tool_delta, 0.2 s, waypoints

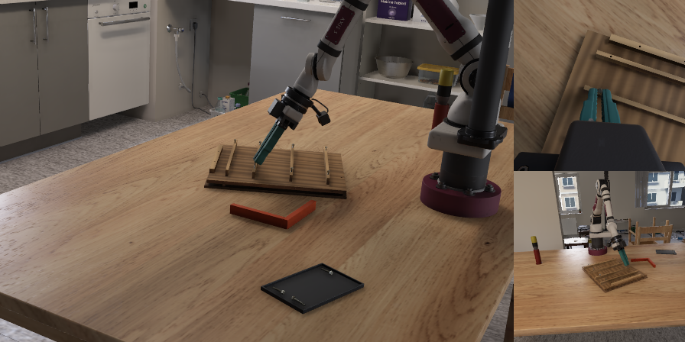R 38 506 1565, -48 87 -9, -18 1 98, 6. Camera 567, 2 32 95, 100 -6 0

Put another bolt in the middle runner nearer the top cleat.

R498499505500500500497
